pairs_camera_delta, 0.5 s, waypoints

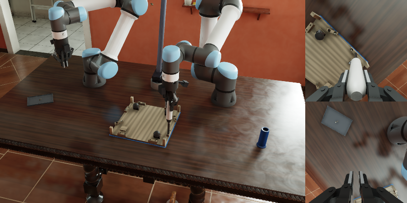R -481 -213 1734, -1 83 56, 70 -39 59, 11. L 81 17 1529, 0 83 56, 45 50 -74, 29. Camera 1075, 1 -83 -56

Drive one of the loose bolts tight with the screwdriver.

R: position x=+0 y=+0 z=+0 rotation rx=+0.2 ry=+0.1 rz=-0.2 | L: position x=+1 y=+5 z=+4 rotation rx=+0.4 ry=-0.2 rz=+0.3 grip=-10
